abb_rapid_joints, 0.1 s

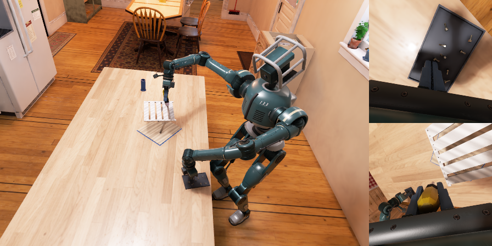R joints 117 71 -111 90 -66 75 -130, 501 -372 289, 25 35 -90, -50 -75 -43, 28. L joints 83 4 -118 50 -69 71 38, 529 62 17, -17 1 -99, 5 100 0, 2. Torso joints 382. Base. Camera 1072 779 1180, -41 -65 -64, -88 47 9
T_ROB_R: MoveAbsJ [117.2,70.9,-110.5,89.6,-65.8,75.2,-130.1], vmax, fine, tool0;
T_ROB_R: g_MoveTo 27.5;
T_ROB_L: MoveAbsJ [83.0,4.3,-118.3,50.2,-69.3,71.1,38.4], vmax, fine, tool0;
T_ROB_L: g_MoveTo 1.7;
Set_torso [382.4];
Set_base [0.0,0.0,0.0];

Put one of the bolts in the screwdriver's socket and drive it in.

T_ROB_R: MoveAbsJ [117.2,70.9,-110.5,89.6,-65.8,75.3,-130.0], vmax, fine, tool0;
T_ROB_R: g_MoveTo 14.5;
T_ROB_L: MoveAbsJ [83.0,4.3,-118.3,50.2,-69.2,71.1,38.3], vmax, fine, tool0;
T_ROB_L: g_MoveTo 0.0;
Set_base [-0.1,-0.1,0.0];
